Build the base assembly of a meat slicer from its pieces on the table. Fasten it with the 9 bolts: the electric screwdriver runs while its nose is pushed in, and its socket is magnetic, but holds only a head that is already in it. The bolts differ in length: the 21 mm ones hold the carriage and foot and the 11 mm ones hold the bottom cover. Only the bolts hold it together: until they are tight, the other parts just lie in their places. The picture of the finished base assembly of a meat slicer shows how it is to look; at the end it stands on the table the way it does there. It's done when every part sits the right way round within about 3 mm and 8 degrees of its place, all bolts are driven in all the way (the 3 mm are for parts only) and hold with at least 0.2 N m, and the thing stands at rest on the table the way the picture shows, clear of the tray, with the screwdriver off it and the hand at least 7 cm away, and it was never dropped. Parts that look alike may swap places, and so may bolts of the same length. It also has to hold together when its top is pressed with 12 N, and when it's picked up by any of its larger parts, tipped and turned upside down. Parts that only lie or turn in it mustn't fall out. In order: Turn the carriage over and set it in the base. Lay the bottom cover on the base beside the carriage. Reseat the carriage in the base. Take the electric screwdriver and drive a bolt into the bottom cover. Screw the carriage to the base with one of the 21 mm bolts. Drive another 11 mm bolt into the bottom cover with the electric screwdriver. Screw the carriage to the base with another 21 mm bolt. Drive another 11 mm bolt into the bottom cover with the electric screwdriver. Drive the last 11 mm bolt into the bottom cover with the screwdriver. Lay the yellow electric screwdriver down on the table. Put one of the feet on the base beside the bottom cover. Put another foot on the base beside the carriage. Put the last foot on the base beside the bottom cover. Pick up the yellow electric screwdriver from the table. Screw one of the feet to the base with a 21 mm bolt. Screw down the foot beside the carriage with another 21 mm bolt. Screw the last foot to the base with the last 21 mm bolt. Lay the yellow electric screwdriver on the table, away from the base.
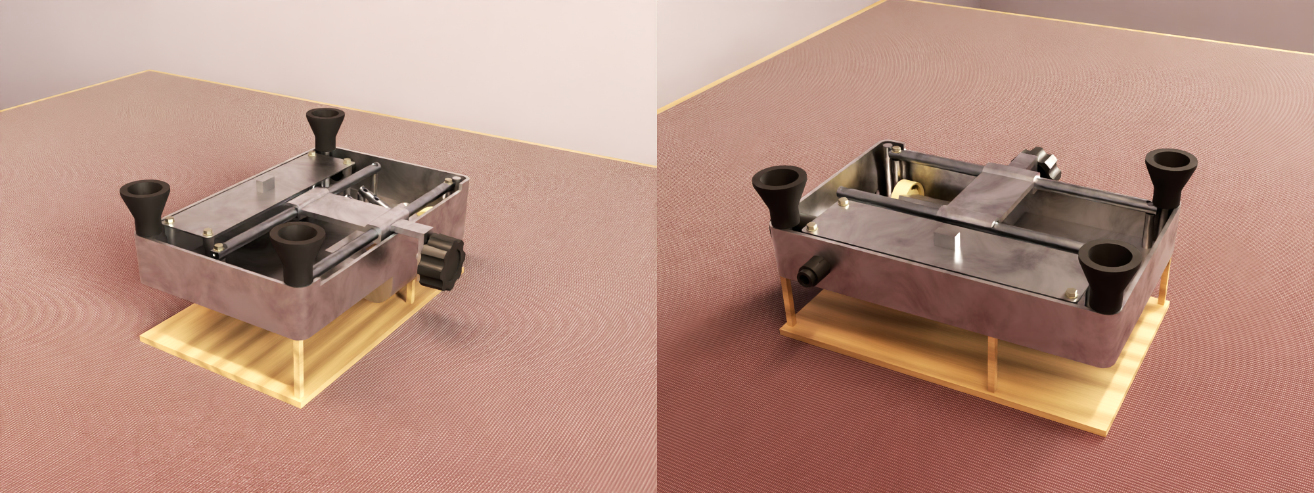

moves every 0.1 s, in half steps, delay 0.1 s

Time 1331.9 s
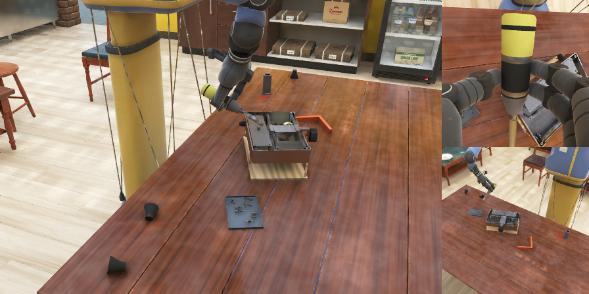C529 R502620533482586547550467580031t500473676i515526678m485526678e418505508

R482514460480468490500
R482518460478470492500
R482522454476470492500
R482526452474470494500
R482528454472472494500e494498500
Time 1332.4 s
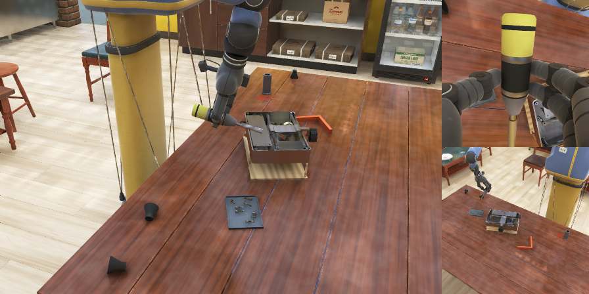C529 R498626519479595524520480596031t500473676i515526678m485526678e416505509

R484528454472474494500
R484528450472474496500
R482532448472474498500
R482538446472474498500
R482548446468478502500
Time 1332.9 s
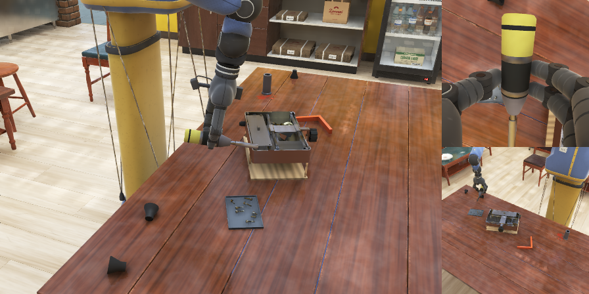C529 R493636504480598495495504600031t500473676i515526678m485526678e413505509

R482554444466482506500i500483494
R486560444466486510500
R486562444464488510500
R488562446466486510500
R486558450468488508500
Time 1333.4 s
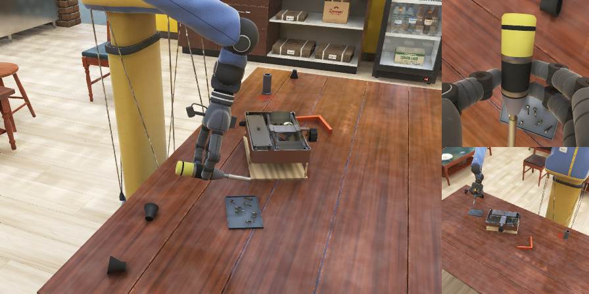C529 R489652487476590464478531593031t500473676i515526678m485527678e422511508

R488552462474492506500
R492548476482494504500
R496540490
R498528500
R498514506
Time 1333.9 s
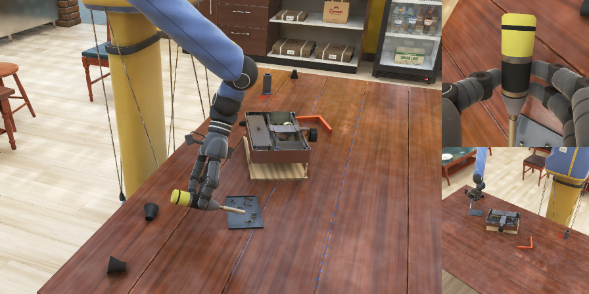C529 R486666476474580446469546583031t500473676i515526678m485527678e433518509

hold
R500494504
hold
hold
hold
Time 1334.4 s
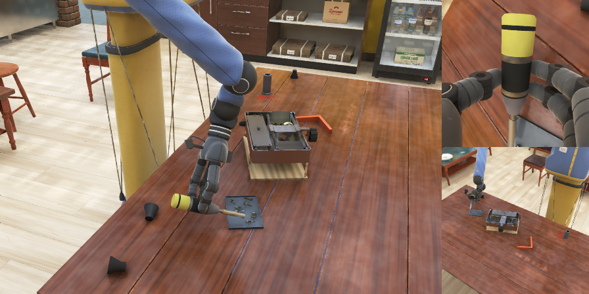C529 R486669477475581446469546583031t500473676i515526678m485527678e433519509

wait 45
R500498506
R500506514498502500500
R500514518498504500500
R500514512
R500510506500502500500
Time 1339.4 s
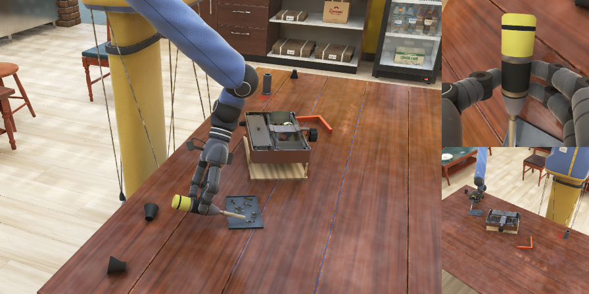C529 R486672479474580446471546584031t500473676i515526678m485527678e436521509

R502508504
R502506504
hold
hold
hold
hold
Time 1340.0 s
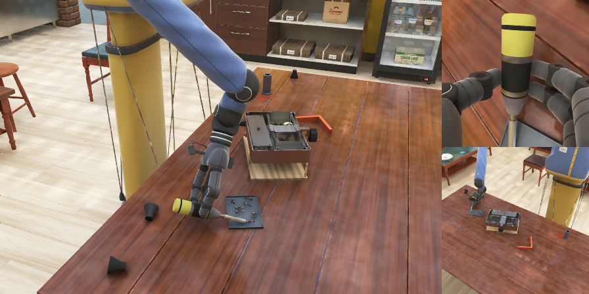C529 R487674479474580447471546584031t500473676i515526678m485527678e438523509

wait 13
R500494504498500502500
R502492506498502504500
R504492506
R506494504
R506494504
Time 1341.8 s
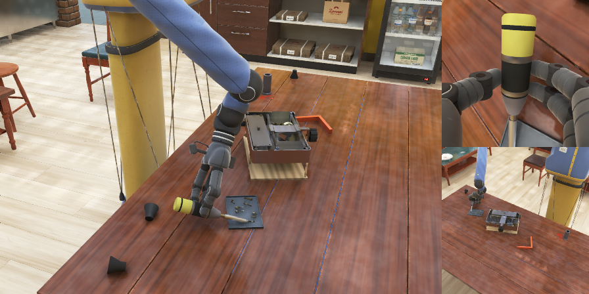C529 R487674479472579446471546584031t500473676i515526678m485527678e440523509

R512494506
R516494506
R518494506
R514494506
R510494506
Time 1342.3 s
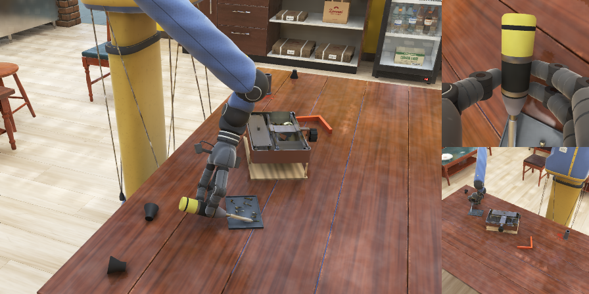C529 R491674480472580446471546584031t500473676i515526678m485527678e443524510

hold
hold
hold
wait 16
R500496504
R502496504
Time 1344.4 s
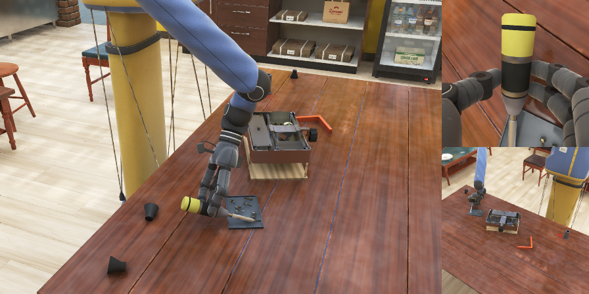C529 R492674480472579446471546584031t500473676i515526678m485527678e444524510

R502496504
R504496504
R504498504
R504496504
hold
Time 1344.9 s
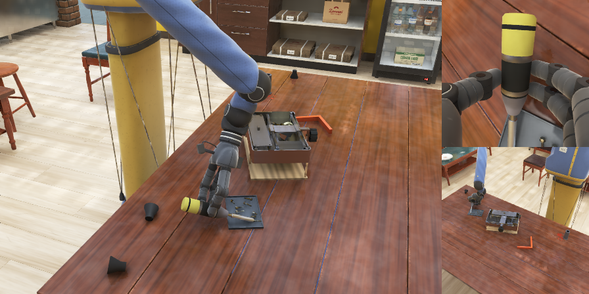C529 R492674480472579446471546584031t500473676i515526678m485526678e445525510

hold
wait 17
R504496502502500500500
R500500500510504496500
R496504500520506492500
R496506500524508490500t500520493
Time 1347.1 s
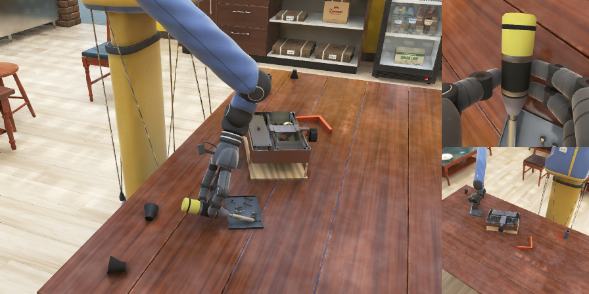C529 R492675480472581449473544585031t500473676i515526678m485527678e443524510

R498502498524508492500e474486498
R502498500524506496500
R506494500522506500500
R506494502522506502500m500484495
R502492500522506502500
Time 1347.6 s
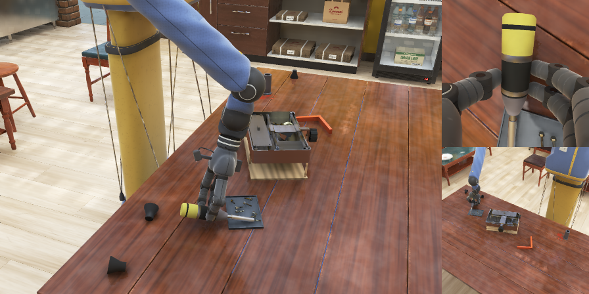C529 R492677480473591469480526595031t500473676i515526678m485526677e438521509

R502492498522508502500
R500492498524508504500
R500492498524506504500
R500492498522506502500
R500492496522508504500
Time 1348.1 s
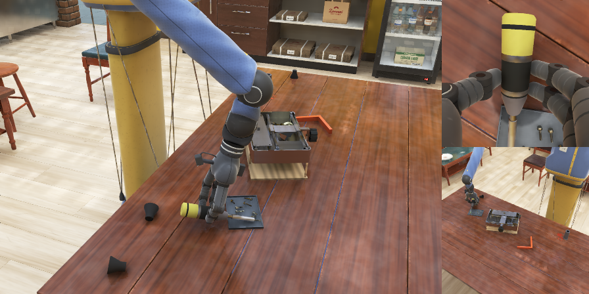C529 R492677480470595491486505599031t500473676i515526678m485526677e440522509

R500494496522508504500
R502494498522506504500
R500494500520506504500
R500496498520506504500
R498496498522506504500
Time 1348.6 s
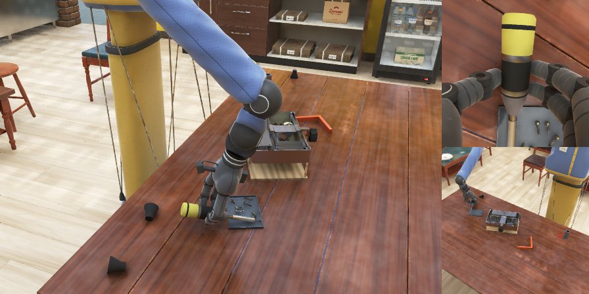C529 R492676479467594513492484598031t500473676i515526678m485526677e448526511

R498496500522506504500e570532517
R498496500522508504500e580532519
R500494498522508504500e594538527
R500494498518506504500
R502492500508502502500
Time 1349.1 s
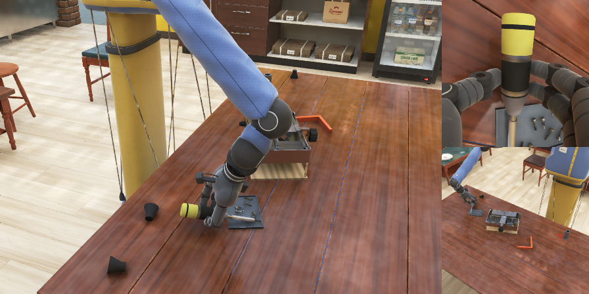C529 R492677478466588534499463593031t500473676i515526678m485526677e463532514

hold
R498494504500500500500
R498496504
hold
hold
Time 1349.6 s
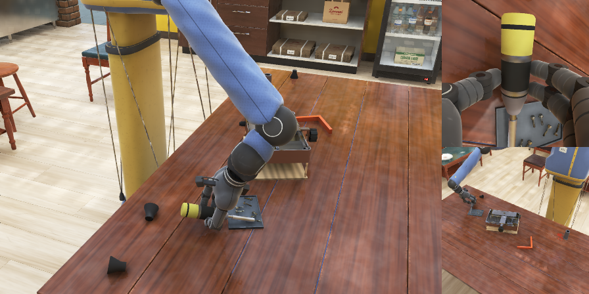C529 R492676478467586539500459591031t500473676i515526678m485526678e468534516

hold
hold
hold
hold
hold
hold
Rt500521492
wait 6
R496492506
R492486504
R490478504498500502500e516500506
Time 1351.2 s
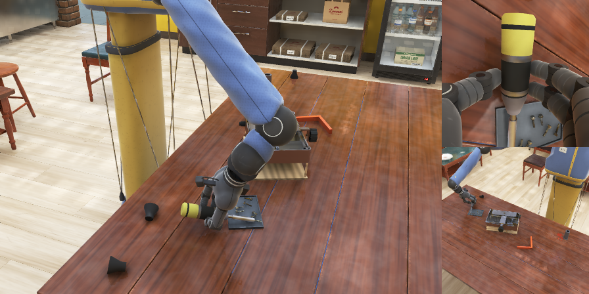C529 R492676478466586539500459591031t500473676i515526678m485526677e468534516

R490468508498500508500
R494464514498500512500
R498468518498500512500e542500510
R498472514500500510500e546498512
R498482508
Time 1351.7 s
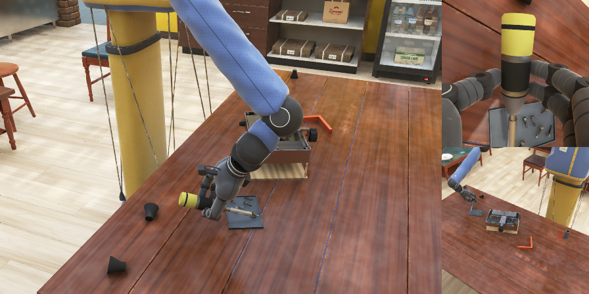C529 R491669480460584537503461592031t500473676i515526678m485526677e469529515

R498492506500500504500
hold
R498494504
hold
hold
hold
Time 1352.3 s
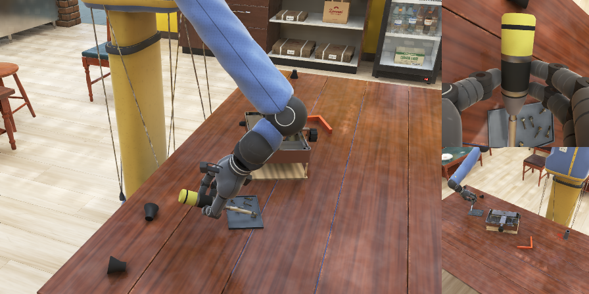C529 R491669480458583537504461592031t500473676i515526678m485526677e472528516

hold
hold
hold
hold
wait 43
R500486510498506498500
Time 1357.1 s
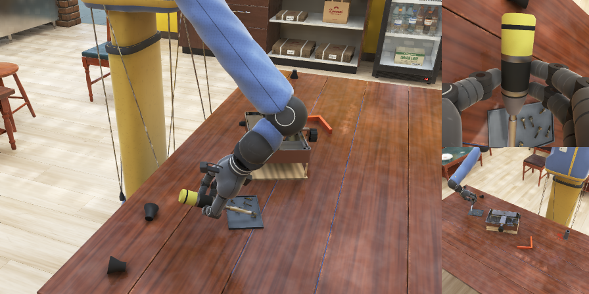C529 R491669480458583537504461592031t500473676i515526678m485526677e472528516

R506474516494514494500
R510462524492522492500
R516454532490526490500
R522452538488530490500
R524452540490534488500
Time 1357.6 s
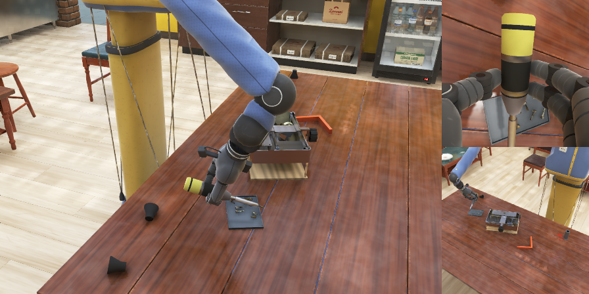C529 R495661485469588537518467593031t500473676i515526678m485526677e456520511

R526454536492534488500
R522456534496534488500
R520460532498536488500
R518462528500536488500
R516464526502536486500
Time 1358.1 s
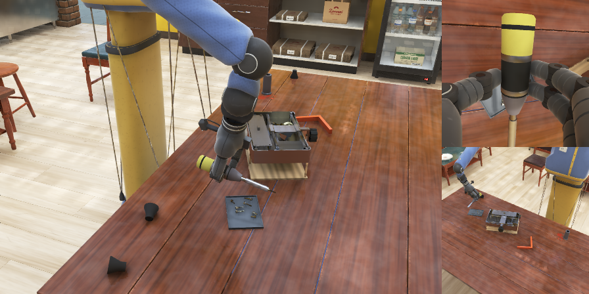C529 R502651494490592537543470585031t500473676i515526678m485526677e431512508

R516466526502536486500
R516466526504536488500
R516468526506536488500
R516470526508536488500
R516472526510534488500
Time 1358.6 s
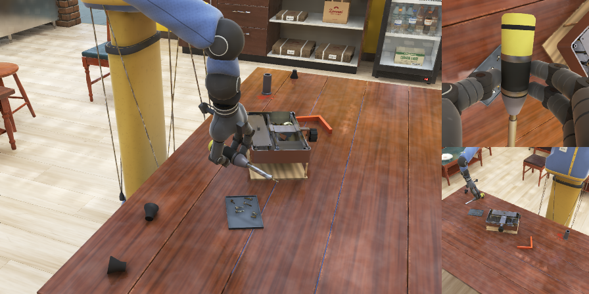C529 R508644500513591539565463566031t500473676i515526678m485526677e412509509

R514472524512534488500
R514476524512534488500
R514476526512534488500
R516476528512534488500
R514476528514534488500
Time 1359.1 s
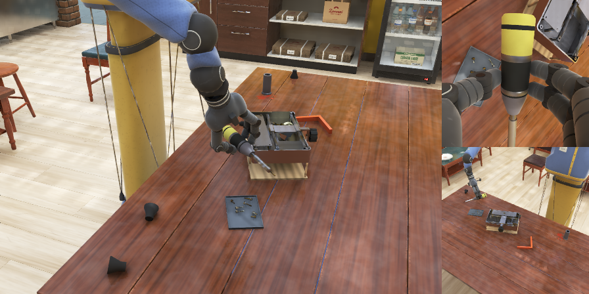C529 R513638506534585540578451539031t500473676i515526678m485526677e398506512

R514476526516532488500
R512478522518532488500
R512480522520530488500
R512482520520530488500e472502510
R514482522520530488500
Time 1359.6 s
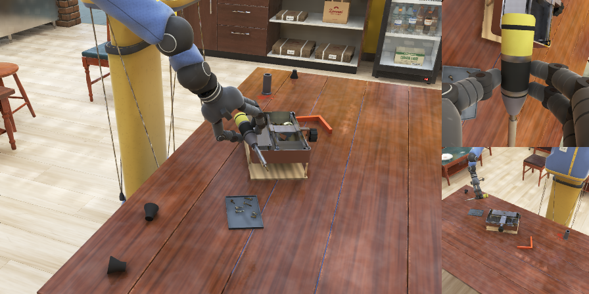C529 R518632512553575540580440507031t500473676i515526678m485526677e387503515

R514480522522530488500
R514480524522530488500
R514480524522530490500
R512480526522528490500
R510480522524526488500
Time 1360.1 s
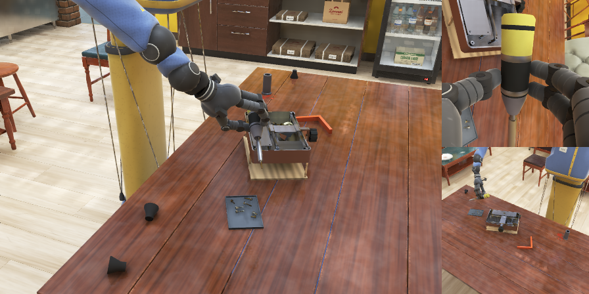C529 R523628518570562536572436473031t500473676i515526678m485526677e380503518

R510482522526524488500
R510484520526524488500
R512486522528524488500
R512484524528522486500i500484495
R512480524526522486500
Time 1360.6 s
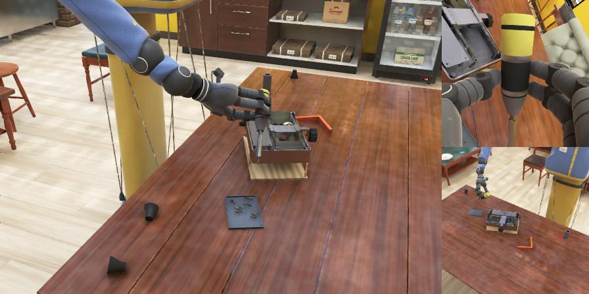C529 R527624523583546532556440443031t500473676i515526678m485526677e379503518

R510482522526522488500
R512484522528522488500
R514486522530522488500
R514488522530520486500
R514488522530516486500
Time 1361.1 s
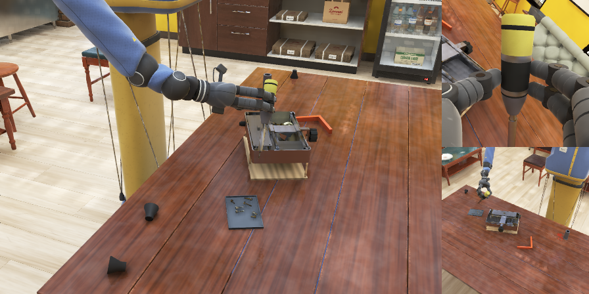C529 R531619527592529524536453419031t500473676i515526678m485526677e382505517

R512488522530514486500
R514486520530514484500
R512488520532514484500
R514488522532514484500
R514490524530514486500
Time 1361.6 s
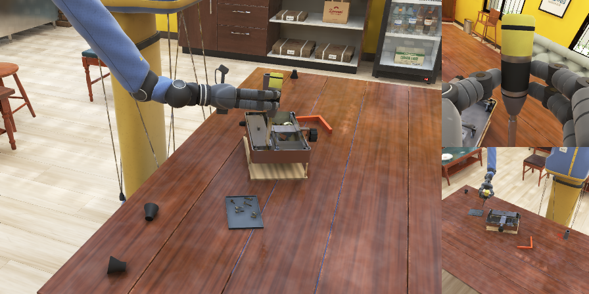C529 R535617532598511517520476405031t500473676i515526678m485526677e393512514

R514490522530514486500
R512490520528514486500
R510500522522510488500
R508512526514506492500e536548500
R504520528508504496500
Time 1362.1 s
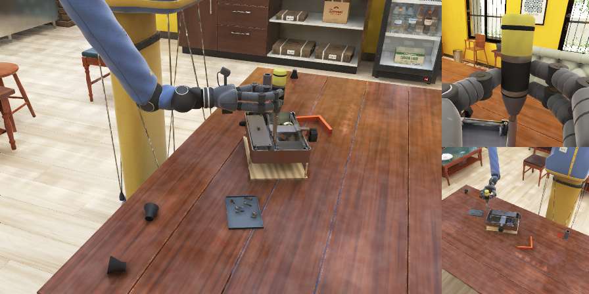C529 R539616537600497508508498400031t500473676i515526678m485526677e404521512

R498524526
R498514516
R498504510
hold
hold
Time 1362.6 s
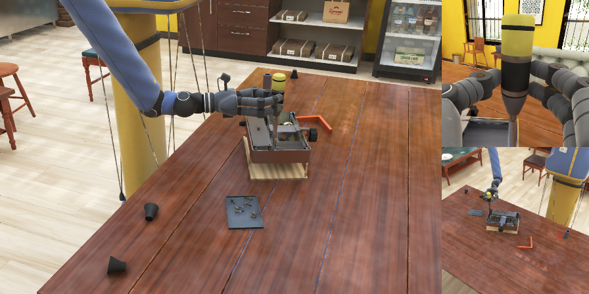C529 R539621541600496506506500400031t500473676i515526678m485526677e409528512

hold
hold
hold
hold
hold
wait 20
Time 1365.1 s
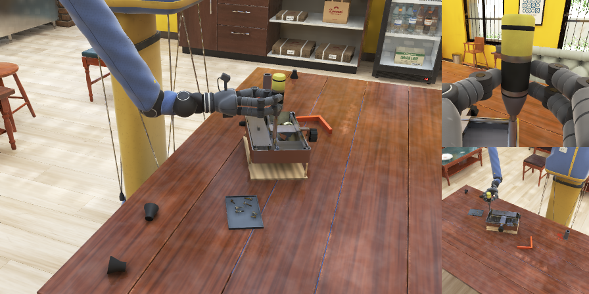C529 R539621541600496506506500400031t500473676i515526678m485526677e408528512

hold
hold
hold
hold
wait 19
R502498506500500498500
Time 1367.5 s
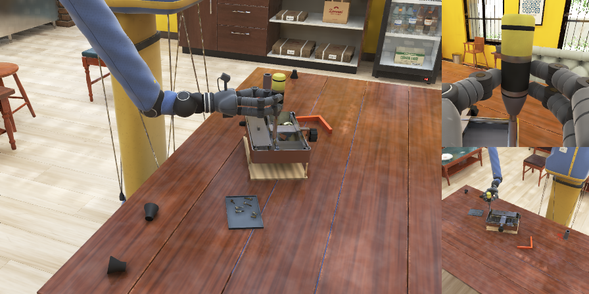C529 R539621541600496506506500400031t500473676i515526678m485526677e408528512

R510506516
R514510520500500498500
R510510514e512524504
R502508506
hold
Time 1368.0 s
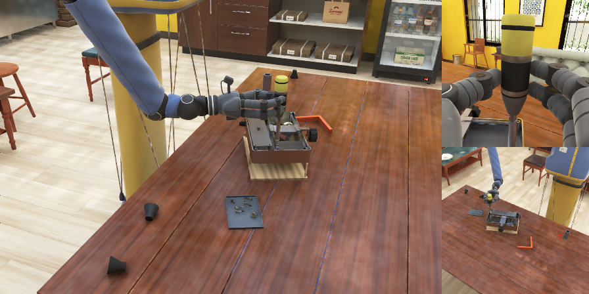C529 R541624543600495506506500400031t500473676i515526678m485526677e412532512

hold
hold
hold
hold
hold
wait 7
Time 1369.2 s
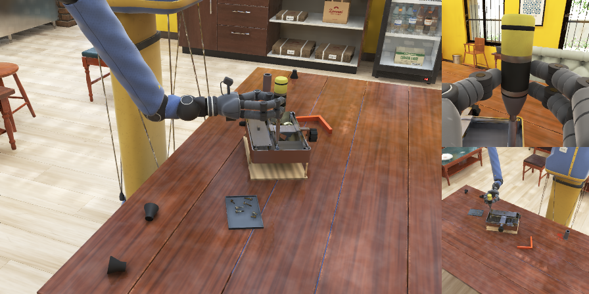C529 R541624543600495506506500400031t500473676i515526678m485526677e412533513

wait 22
Rt500522492
R500496502
R502496502
R504496502
hold
hold
hold
hold
hold
hold
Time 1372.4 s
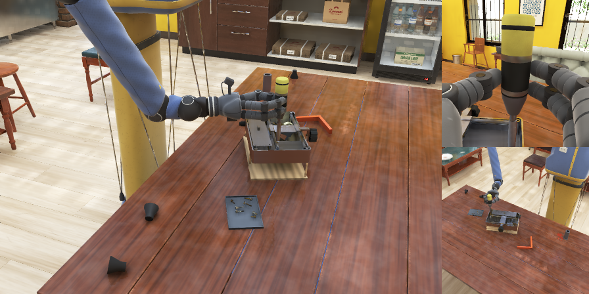C529 R542624543600495506506500400030t500473676i515526678m485526677e412533513

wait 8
R498498502
R498502502
R498506504e498516502
R500510504
R498510502
R498504502
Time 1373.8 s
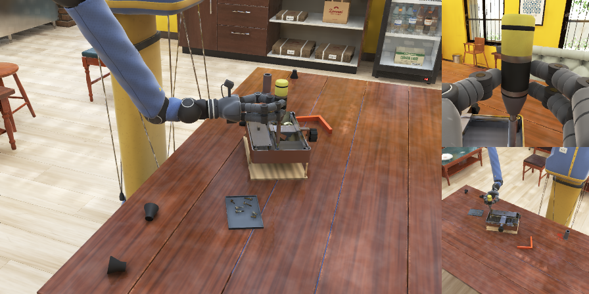C529 R542627543600495506506500400030t500473676i515526678m485526677e412535513

hold
R500496504
hold
hold
hold
hold
Ri500485495
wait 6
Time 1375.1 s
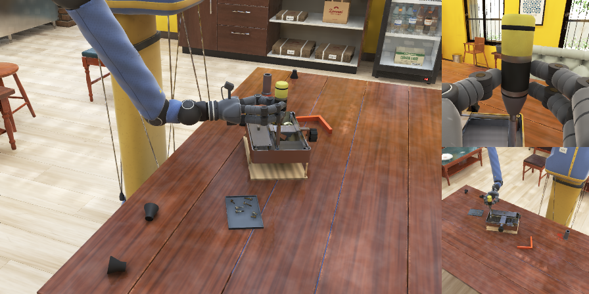C529 R542628543600495506506500400031t500473676i515526678m485526677e412536513

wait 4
R500498504
R500502504
R498506502
R498504502
R498494504
hold
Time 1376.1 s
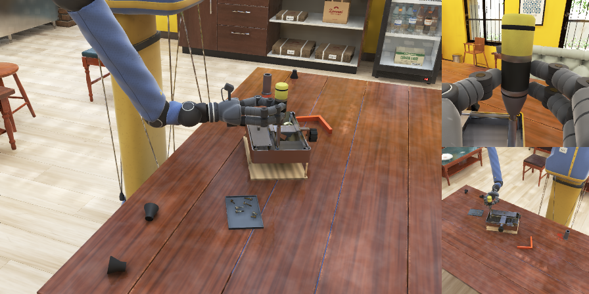C529 R542629543600495506506500400031t500473676i515526678m485526677e413537513

hold
hold
hold
hold
hold
hold
R500496502
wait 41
R498498504
R498502504
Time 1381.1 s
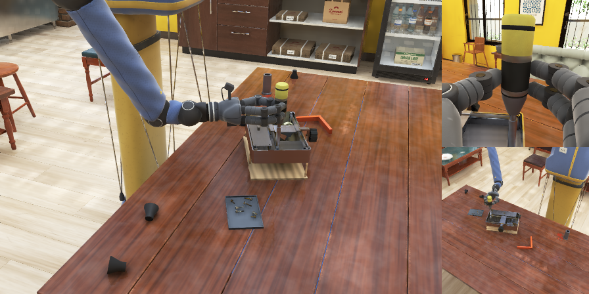C529 R542629543600495506506500400031t500473676i515526678m485526677e413536513

R498506502
R500506502
hold
hold
hold
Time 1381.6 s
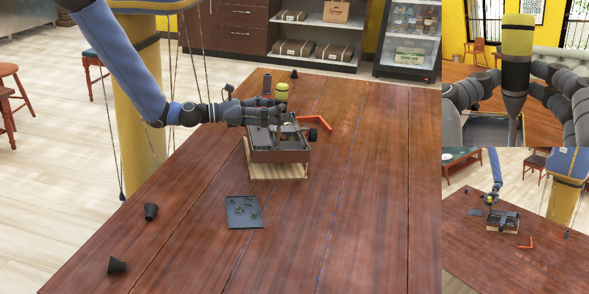C529 R542629543600494506506500400031t500473676i515526678m485526677e414538513

hold
hold
hold
hold
hold
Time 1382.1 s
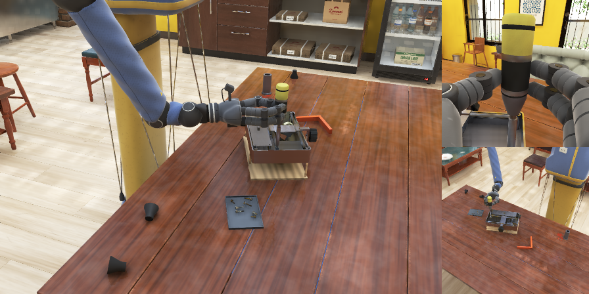C529 R542629543600495506506501400031t500473676i515526678m485526677e414537513

hold
hold
hold
hold
hold
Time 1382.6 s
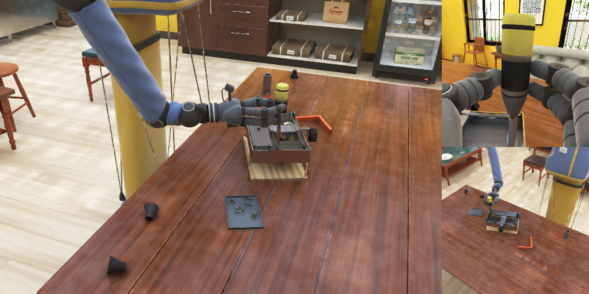C529 R542629543600495506506501400031t500473676i515526678m485526677e414537513

hold
hold
hold
hold
hold
